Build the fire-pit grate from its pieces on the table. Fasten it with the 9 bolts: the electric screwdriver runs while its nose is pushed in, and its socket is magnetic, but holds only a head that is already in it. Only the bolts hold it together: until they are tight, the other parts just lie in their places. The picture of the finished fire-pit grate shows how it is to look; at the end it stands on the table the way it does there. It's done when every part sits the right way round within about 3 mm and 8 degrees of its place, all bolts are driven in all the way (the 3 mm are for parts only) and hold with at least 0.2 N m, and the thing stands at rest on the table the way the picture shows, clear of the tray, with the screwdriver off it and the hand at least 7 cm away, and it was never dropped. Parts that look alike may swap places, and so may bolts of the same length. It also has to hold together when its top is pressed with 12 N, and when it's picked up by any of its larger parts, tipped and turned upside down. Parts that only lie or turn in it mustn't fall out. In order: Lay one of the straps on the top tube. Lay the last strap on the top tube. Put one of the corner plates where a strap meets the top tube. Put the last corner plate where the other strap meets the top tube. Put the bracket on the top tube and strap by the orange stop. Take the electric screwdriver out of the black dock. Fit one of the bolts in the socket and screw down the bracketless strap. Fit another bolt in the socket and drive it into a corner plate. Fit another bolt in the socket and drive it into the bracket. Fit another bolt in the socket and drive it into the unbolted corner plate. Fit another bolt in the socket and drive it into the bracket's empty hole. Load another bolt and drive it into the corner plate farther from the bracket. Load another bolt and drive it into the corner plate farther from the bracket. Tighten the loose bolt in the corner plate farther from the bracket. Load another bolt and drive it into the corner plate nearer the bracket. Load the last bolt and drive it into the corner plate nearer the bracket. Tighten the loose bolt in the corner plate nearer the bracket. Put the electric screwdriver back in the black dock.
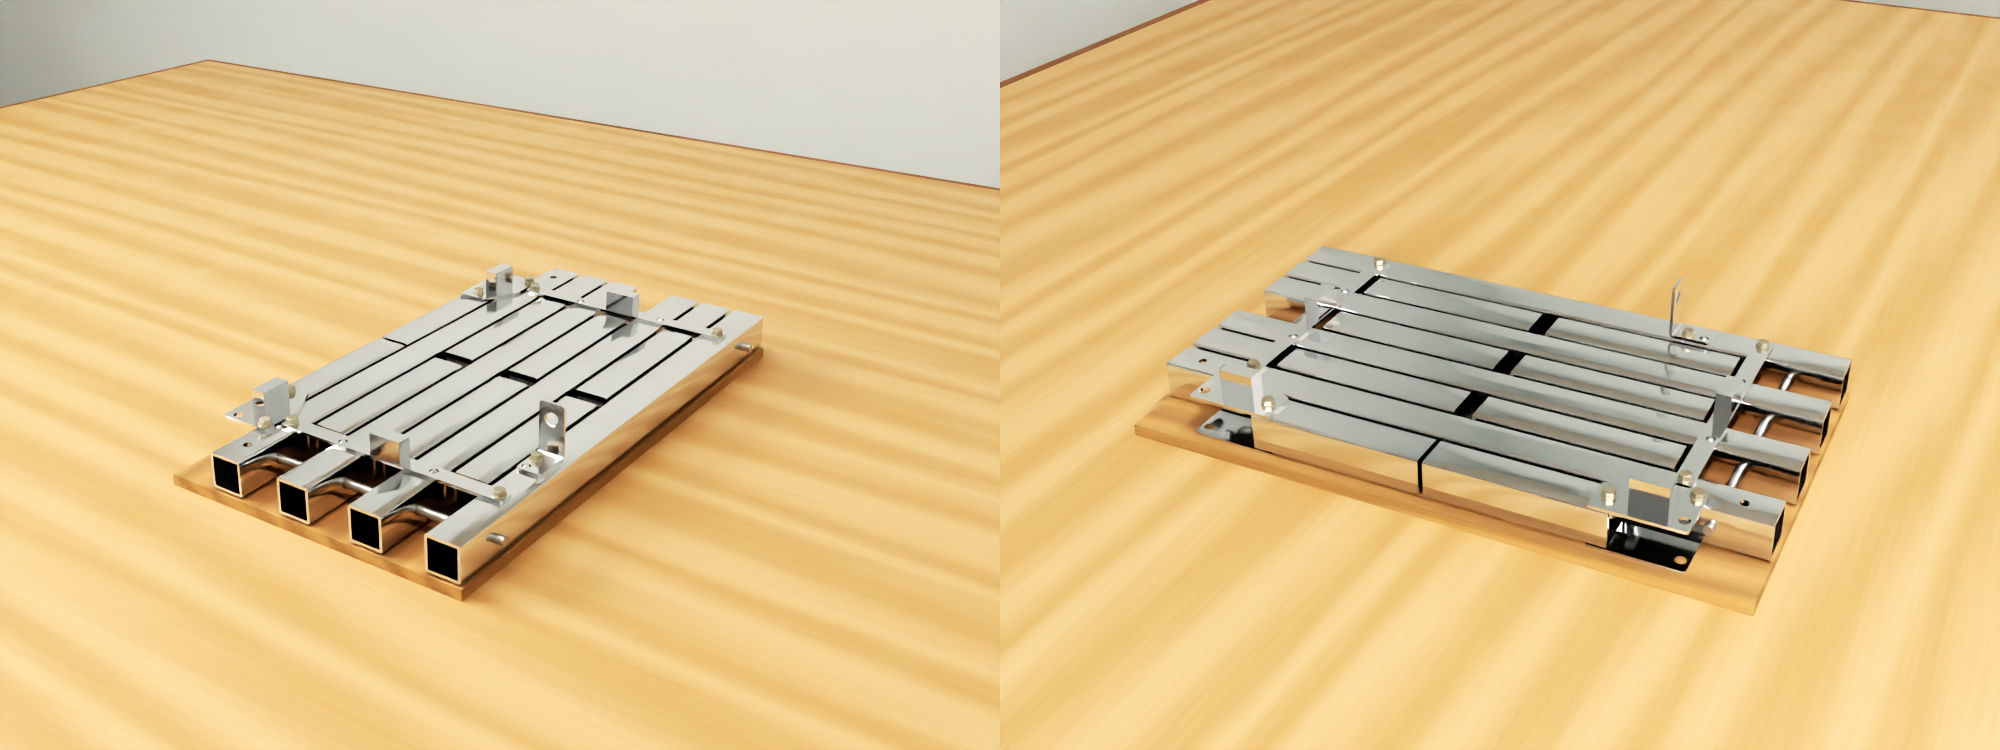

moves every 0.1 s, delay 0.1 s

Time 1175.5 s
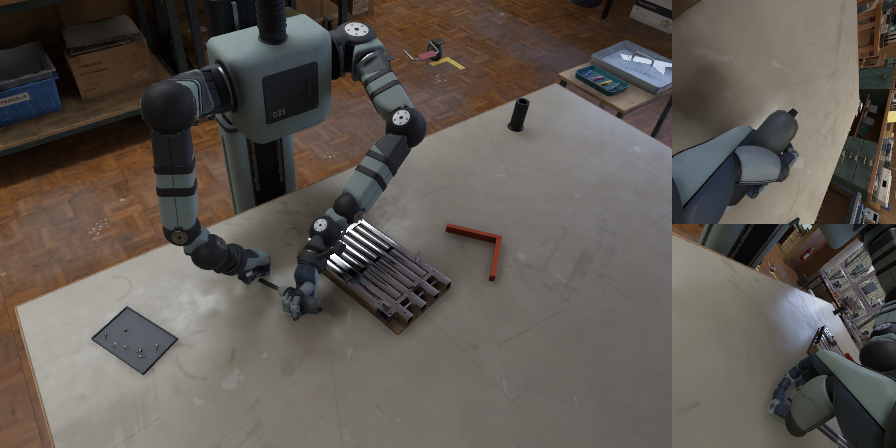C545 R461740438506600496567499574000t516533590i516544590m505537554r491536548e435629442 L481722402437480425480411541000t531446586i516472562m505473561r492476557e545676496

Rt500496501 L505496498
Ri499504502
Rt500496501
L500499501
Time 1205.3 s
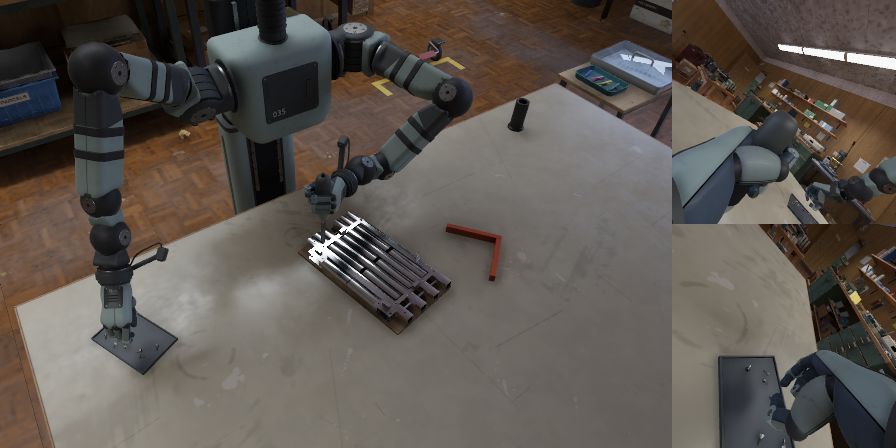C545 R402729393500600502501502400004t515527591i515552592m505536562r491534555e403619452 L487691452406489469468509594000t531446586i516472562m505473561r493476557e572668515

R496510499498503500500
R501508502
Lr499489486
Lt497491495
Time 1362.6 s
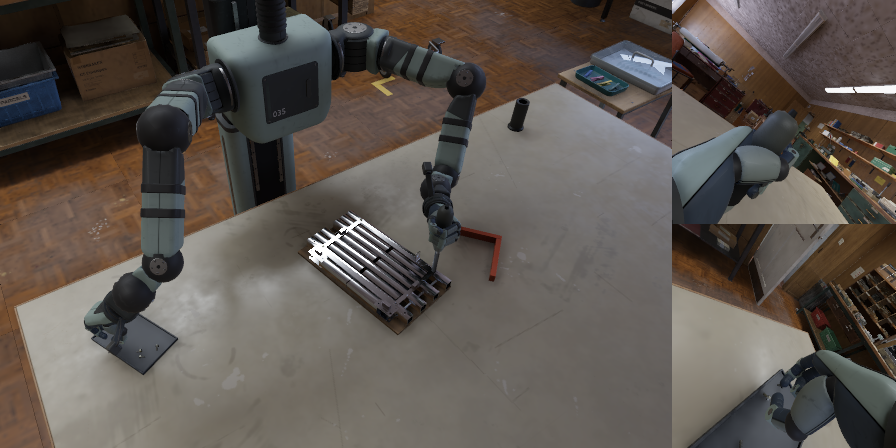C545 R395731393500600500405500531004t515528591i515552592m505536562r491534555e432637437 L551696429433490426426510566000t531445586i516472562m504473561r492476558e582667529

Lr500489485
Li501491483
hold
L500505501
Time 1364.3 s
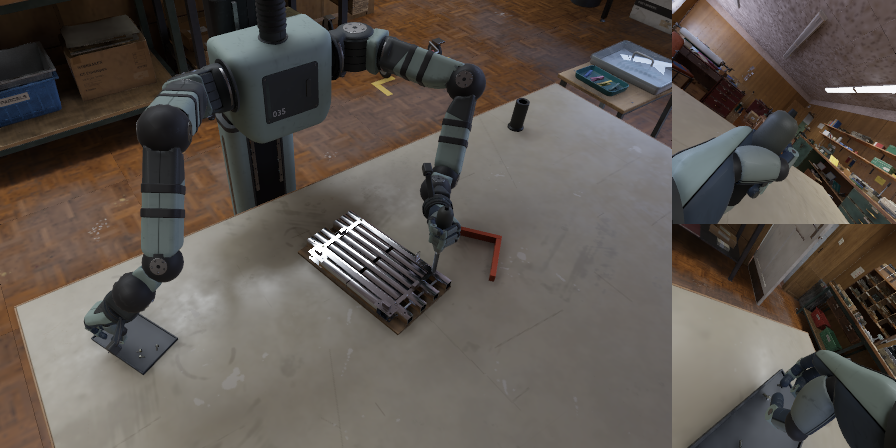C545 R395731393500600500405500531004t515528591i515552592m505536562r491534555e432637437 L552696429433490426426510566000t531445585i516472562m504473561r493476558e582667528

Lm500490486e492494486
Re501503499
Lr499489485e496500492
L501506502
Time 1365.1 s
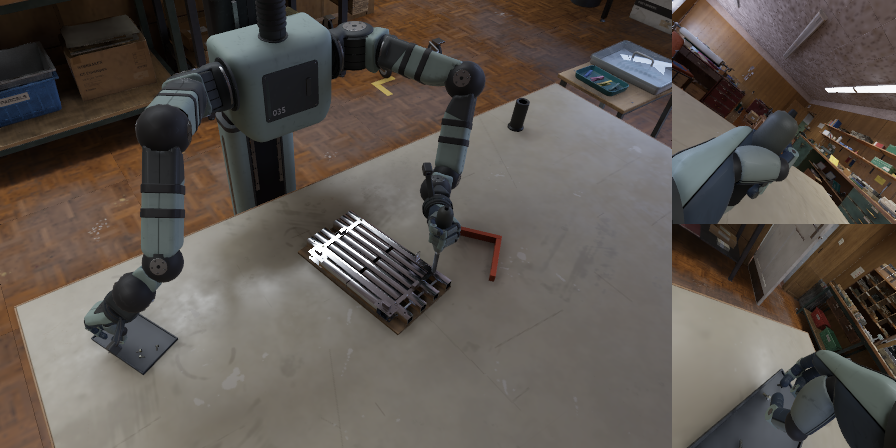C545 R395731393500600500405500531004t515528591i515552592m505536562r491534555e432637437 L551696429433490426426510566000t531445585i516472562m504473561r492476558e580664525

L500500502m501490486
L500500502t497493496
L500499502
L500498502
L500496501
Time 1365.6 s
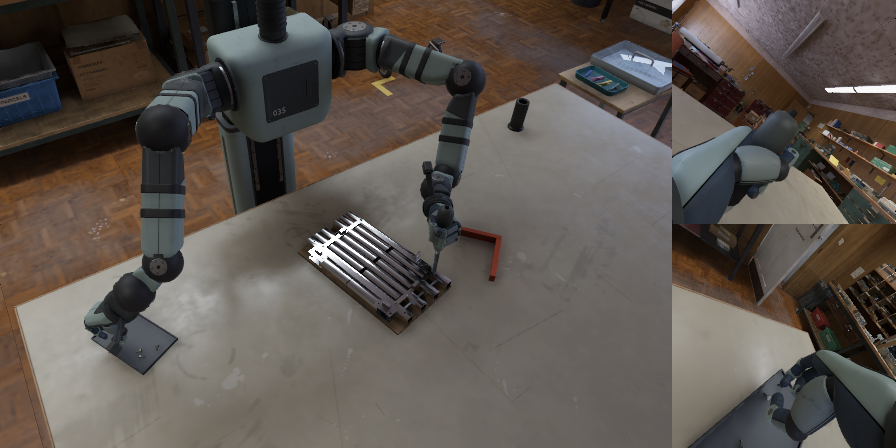C545 R395731393500600500405500531004t515528591i515552592m505536562r491534555e432637437 L552695429433490426426510566000t531445586i516472562m505473561r492476558e580663526

L500494501
L500492502m500490486r500489485
L499490502
L499494502
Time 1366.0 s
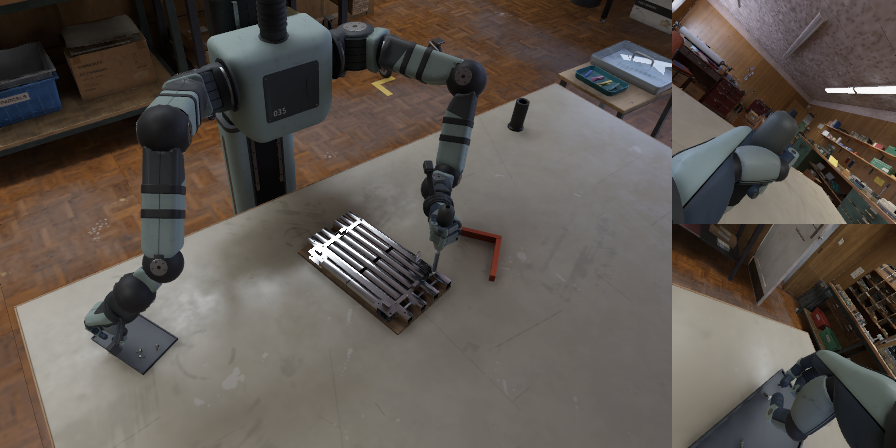C545 R395731393500600500405500531004t515528591i515552592m505536562r491534555e432637437 L552693429433489426426510566000t531445586i516472562m505473561r493476558e581662526

hold
Lt498493496
Lr499489485
hold
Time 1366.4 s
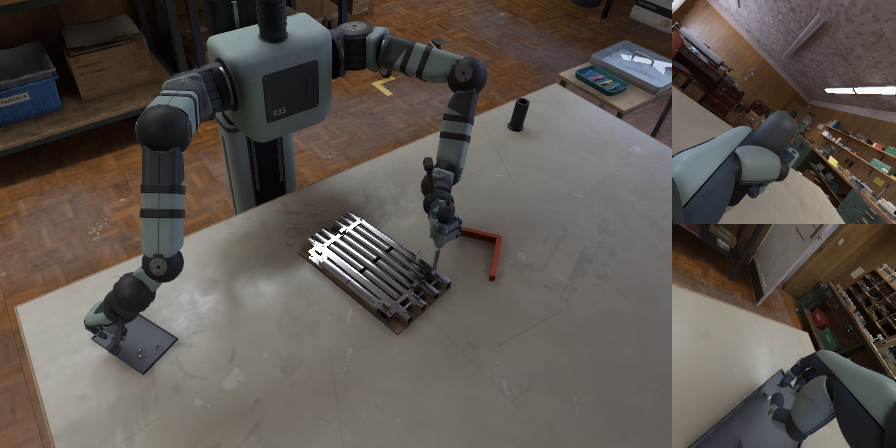C545 R395731393500600500405500531004t515528591i515552592m505536562r491534555e432637437 L552693429433489426426510566000t531445585i516472562m504473561r493476558e581662526

hold
hold
hold
hold
hold
Lt497493495
hold
hold
Lm499490486
hold
hold
hold
hold
Lm500490486
hold
hold
Lm501490486
hold
hold
hold
hold
hold
Lt498494496r498489485
hold
hold
hold
Lr499489485
hold
hold
Lm500490486
hold
Lr500489485
hold
hold
hold
hold
hold
hold
hold
hold
hold
hold
hold
hold
Lr499489485
hold
Li501491483
Lt497493497
hold
hold
hold
Li502491483
hold
hold
hold
Lm499490487
Lt498493495
hold
hold
Lt497493495m500490486
hold
hold
Lm501490486
hold
hold
hold
hold
Lt498494496
hold
hold
Li502491483
hold
hold
Lt498494497
hold
hold
hold
hold
hold
hold
hold
hold
hold
Lm500490487
hold
hold
Lr498489485
hold
hold
hold
Lr499489485
hold
hold
hold
Lr500489485
hold
hold
hold
hold
hold
hold
hold
Lm500490486
hold
hold
hold
Lt497494496
hold
Lr499489485
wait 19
Lt498494497
hold
hold
hold
hold
hold
hold
hold
hold
hold
Lt497493496
hold
hold
hold
Lt498493495
hold
hold
hold
Lr498489485
hold
hold
Lr499489485
hold
hold
hold
Lt497494496
hold
Lr500489485
hold
hold
hold
Lt498494497
hold
hold
hold
hold
hold
Lr499489485
hold
hold
hold
hold
hold
R500501501500501500500
R500506501500503500500
R499511502500504500500
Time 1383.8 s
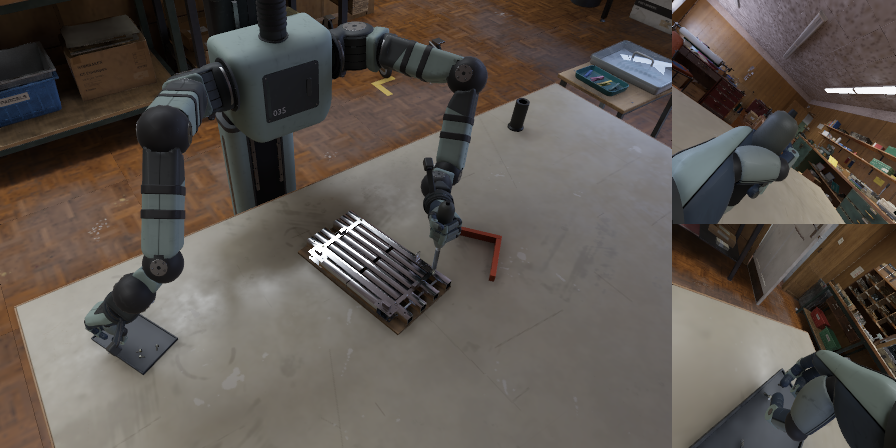C545 R395732393500600500405500533004t515528591i515552592m505536562r491534555e432638436 L552693429433489426426510566000t531445586i516472562m505473561r493476558e581662526

R498513502500503500500
R498512502500502500500
R500509502
R501506502
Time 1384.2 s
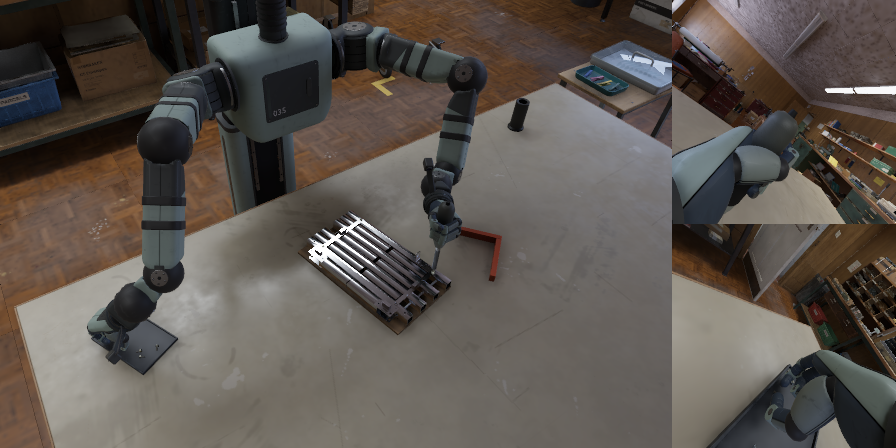C545 R395738394500600500407500536004t515528591i515552592m505536562r491534555e432643435 L552693429433489426426510566000t531445586i516472562m505473561r493476558e581662526

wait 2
Rt500501500i500499500
Rt500505500i500496500
Ri500495500
Ri500495500 Lt497493496
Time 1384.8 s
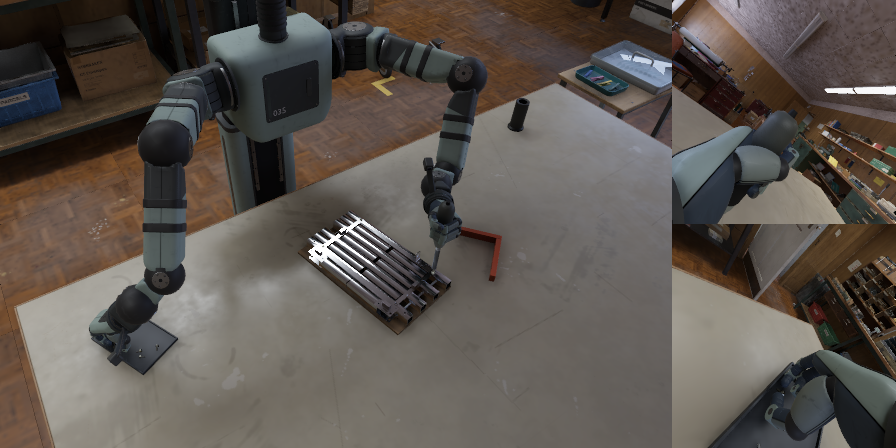C545 R395738394500600500407500536001t515530591i515550591m505536562r491534555e432643435 L552693429433489426426510566000t531445586i516472562m505473561r493476558e581662526

Rt500503500i501495500
Rt500503500i501496500
Ri500496500
Rt500499500i499500500
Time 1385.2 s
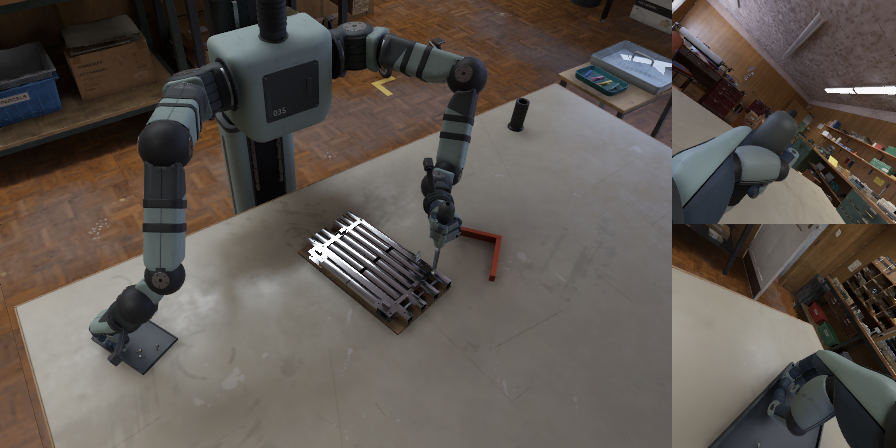C545 R395738394500600500407500536000t515533591i516544592m505536562r491534555e432643435 L552693429433489426426510566000t531445586i516472562m505473561r493476558e581662526

Rt500502498i500498498r500500499
Rt500503497i501497497m500500497r500500497
hold
Rt500504498i501496498
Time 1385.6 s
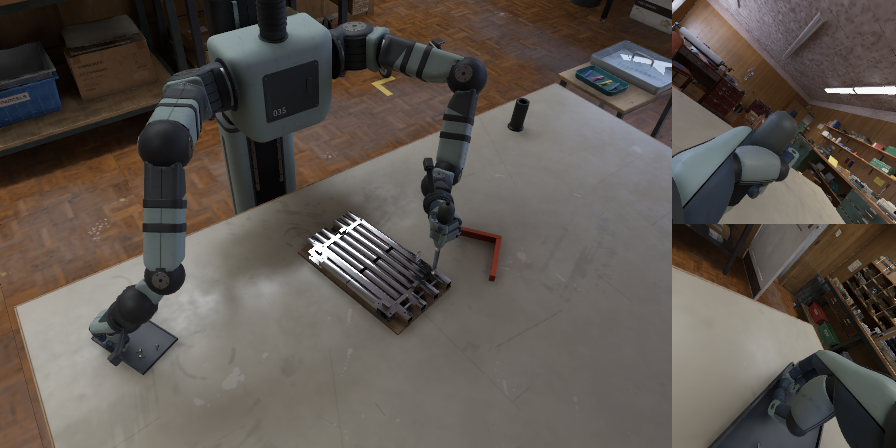C545 R395739394500600500407500536000t515533590i516544591m505536561r491534554e432643435 L552693429433489426426510566000t531445586i516472562m505473561r493476558e581662526

R499497502m500500497r500500498
R499495501r500500498
R499494501m500500497r500500498
R500493501m500500497r500500498
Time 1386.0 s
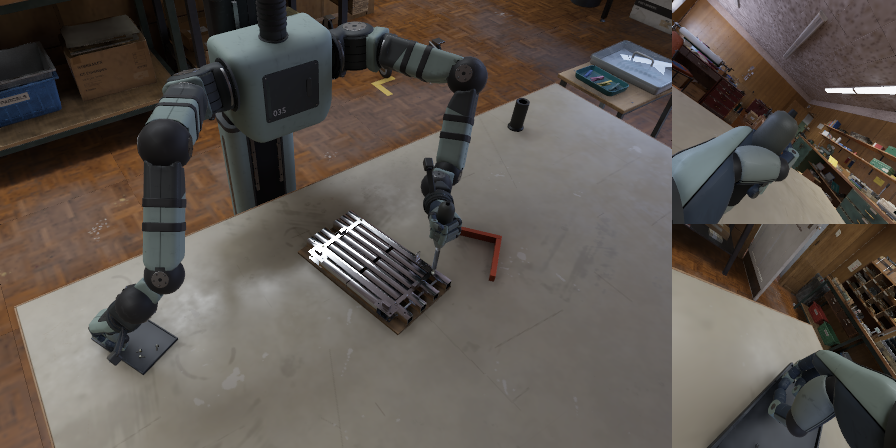C545 R395737394500600500407500536000t515533590i516544591m505536557r491534551e431643435 L552693429433489426426510566000t531445586i516472562m505473561r493476558e581662526

R500491501r500501498
R500493501m500500498
Rm500501498r500501498
hold
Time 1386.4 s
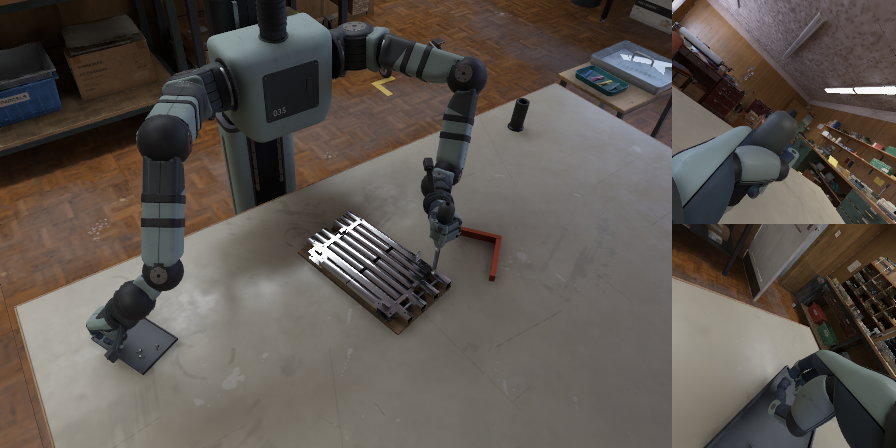C545 R395735393500600500407500536000t515533590i516544591m506537554r491534549e432641436 L552693429433489426426510566000t531445586i516472562m505473561r493476558e581662526

Rr500501499
hold
hold
Lt498493495r498489485
hold
hold
Lr499489485
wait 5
Li501491484r500489485
Lt497494496
Lm501490486
hold
hold
Rt501503499 Lt498494497
Li502491484
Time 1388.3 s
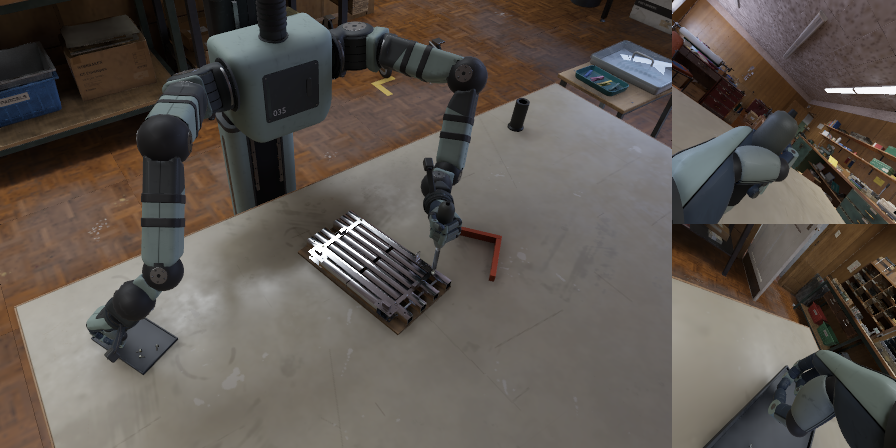C545 R395735393500600500407500536000t515533590i516544591m505538553r491535548e432641436 L552693429433489426426510566000t530445585i516472562m505473561r493476558e581662526

Lm500490486
hold
Lr499489485
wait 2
Li502491483
hold
R502494501500497500500 L496494500501500501500
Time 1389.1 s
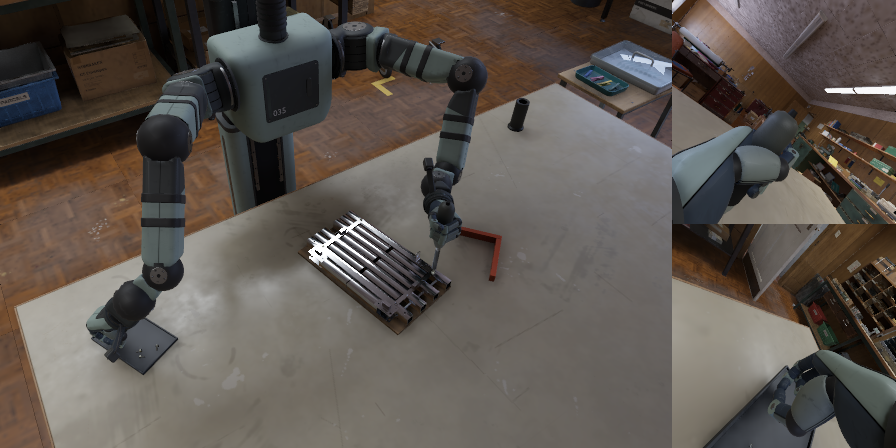C545 R395735393500600500407500536000t515533590i516544591m505537553r491535548e432641436 L552693429433489426426510566000t531445586i516472562m505473561r493476558e581662526

R507486501500492500500 L490487497502500503500
R513480500500485500500 L479486491504501506500
R519480498500477500500 L468493486507502510500m500490486
R523483497500472500500 L459502482510502514500
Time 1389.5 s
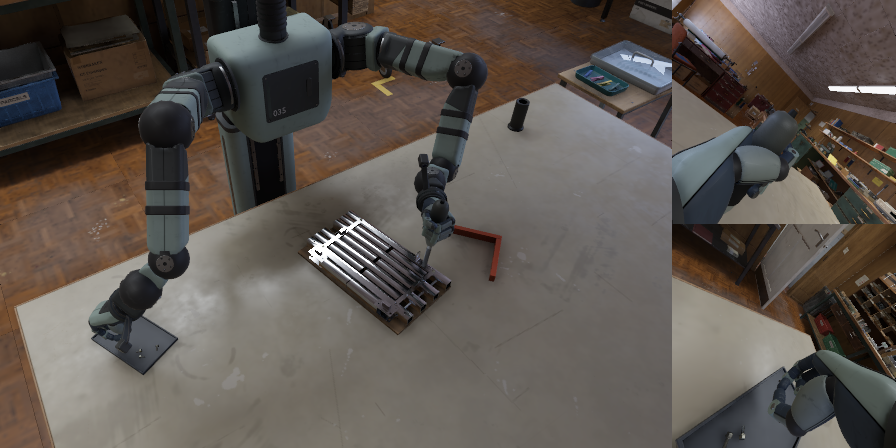C545 R400729393500600500401500516000t515533590i516544591m505538553r491535548e435633439 L544689425433487427426499568000t531445586i516472562m505473561r493476558e579658523

R525485498500471500500 L453507479512503517500
R524488499500470500500 L451511478514503520500
R523490501500469500500 L452514478516503521500
R522492504501469500500 L453518478517504522500
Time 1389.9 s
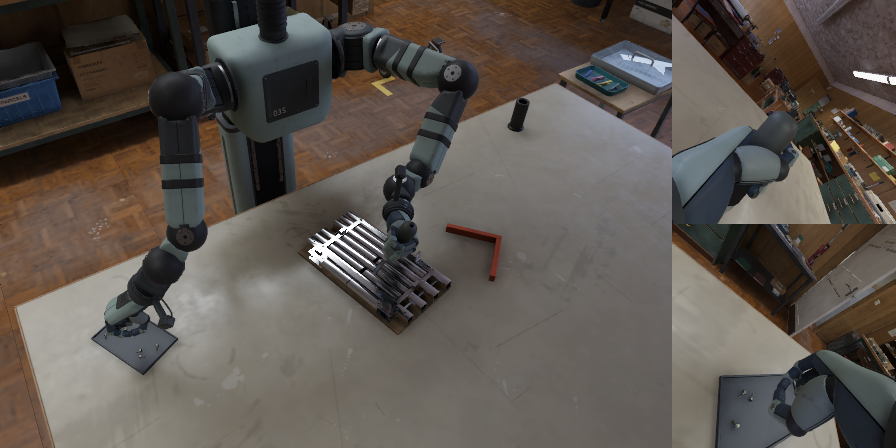C545 R411724392500600501406500467000t515533590i516544591m505537553r491535548e439623445 L521695414434482427436462567000t531445586i516472562m505473561r493476558e571658513

R521493506501470500500 L454522479518504523500
R520495506500470500500i500496497 L457526479518504522500
R519497506500470500500 L459529480518504521500
R519498508500470500500 L461530481517503519500
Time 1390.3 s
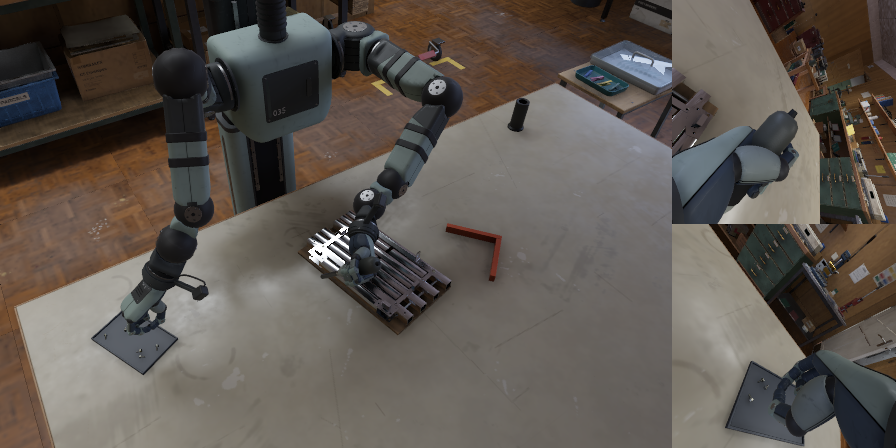C545 R419722394498600501429500430000t515533590i516544591m506537553r491535548e440616450 L503706404436479426458429557000t531445586i516472562m505473561r493476558e561666504

R519497509500470500500i501496498 L463528484516503517500
R519497509500469500500 L465526487513502514500
R518497509500469500500t500504498 L468523491511502511500
R517499510500470500500 L471519497508501508500
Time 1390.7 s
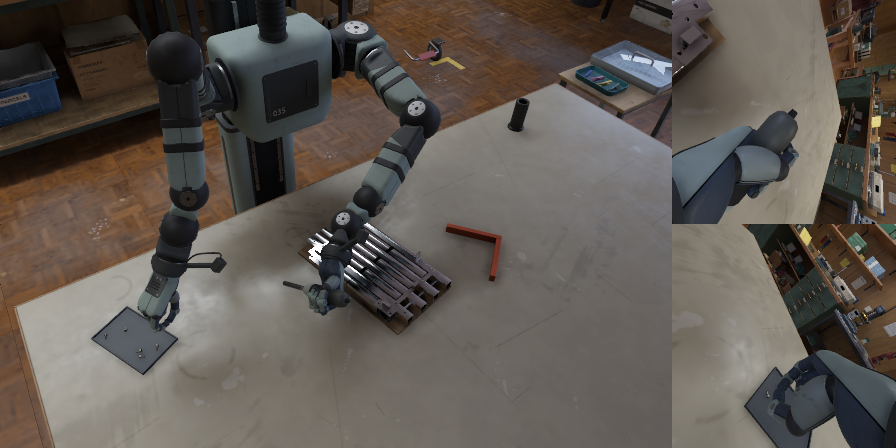C545 R426722397498600501462500408000t516533591i516543591m506537553r491535548e437612453 L490716399438479425474415545000t531445586i516472562m505473561r493476558e549675498

R516499510500470500500 L477514504505501505500
R517499511500469500500 L482510509
R516499512500469501500 L488506511501500501500
R515501512500469501500 L492502510501500500500
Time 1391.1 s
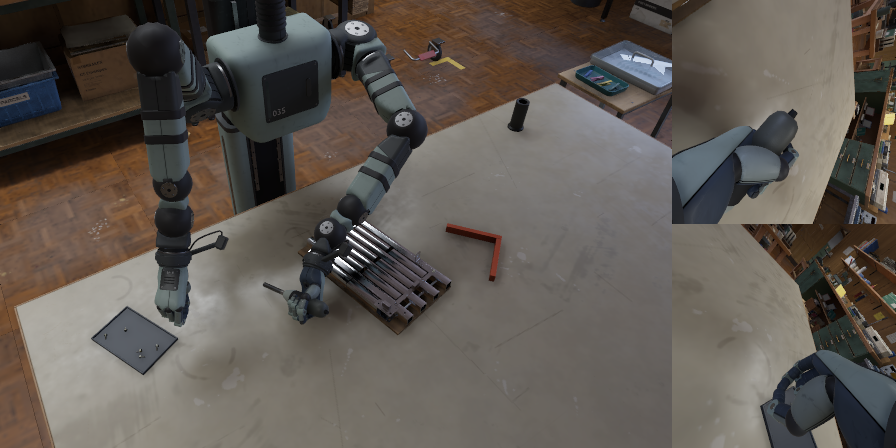C545 R433722401497600500505500400000t516533591i516543591m506537553r491535548e429609455 L482721401438479424479412542000t531445586i516472562m505473561r493476558e545679497

R514502512500469500500 L497500505
R514502512500469500500
R514502512500469500500 L500499501
R514502513500469501500
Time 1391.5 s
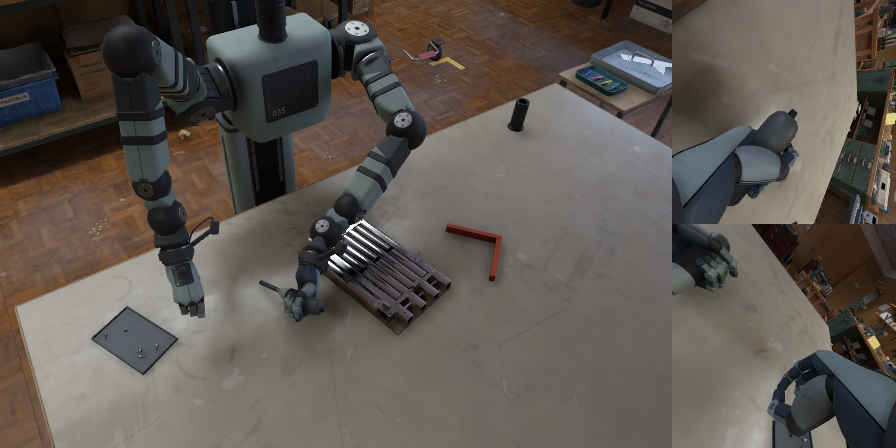C545 R439723405497600498547500412000t516533591i516543591m506537553r491535548e419611454 L481722402438480424478411541000t531445586i516472562m505473561r493476558e545679497

R514502514500469501500 Lm499490486
R514503514499469500500
R513503515499469500500 Lr498489485
R512503516500469500500
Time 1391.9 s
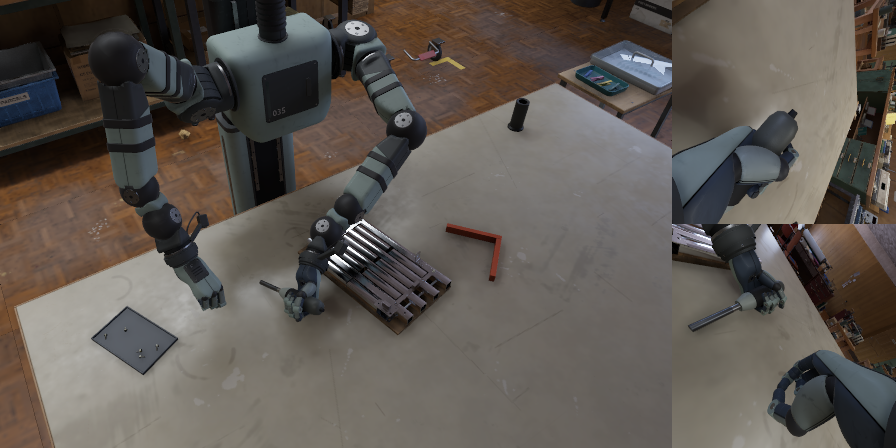C545 R444724410497600496581500441000t516533591i516543591m506537553r491535548e415614452 L481722402438480424478411541000t531445586i516472562m504473561r493476558e545679497

R511504516500469500500 Lm500490486
R511505516499470500500 Lr499489485
R512505517499470500500
R512505518500469500500
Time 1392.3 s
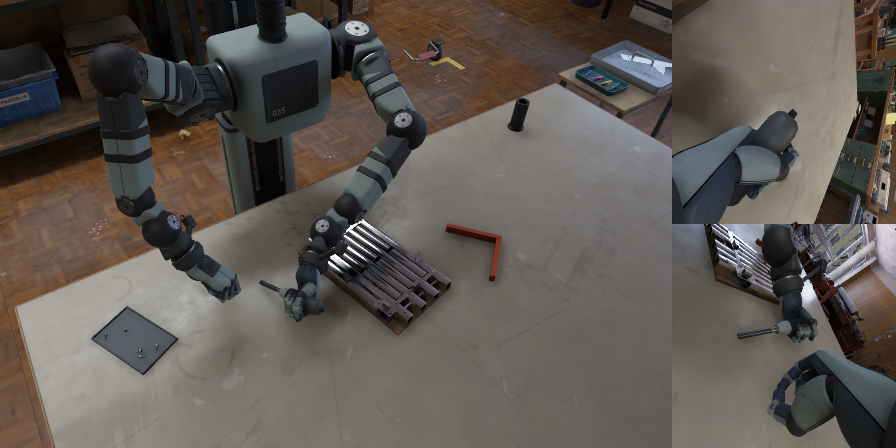C545 R449727417499600495598500482000t516533591i516543591m506537553r491535548e415617449 L481722402438480424478411541000t531445586i516472562m504473561r492476557e545679497

R511505519500469500500
R511506520499470500500 Lm501490486
R511506521499470500500
R511507522500470500500 Lr500489485
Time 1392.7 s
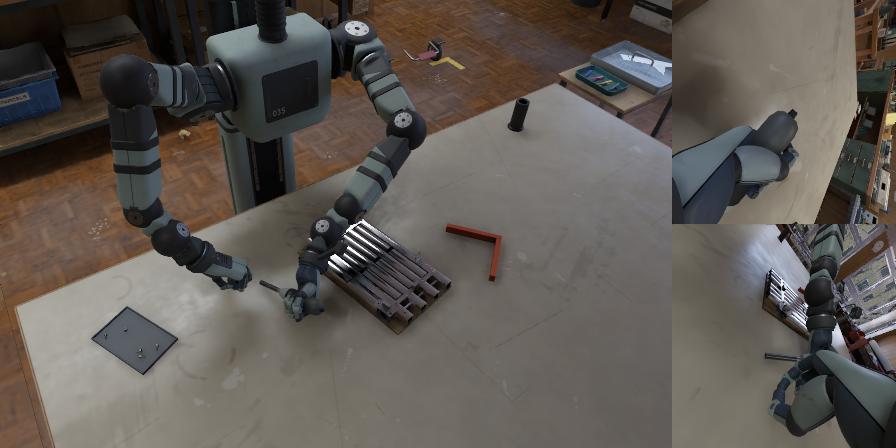C545 R454729425502600494597500526000t516533591i516543591m506537553r491535548e422620446 L481722402438480424478411541000t531445586i516472562m505473561r492476557e545679497

R511507522500472500500
R510507521500475500500
R509507520500477500500
R507509518500481500500
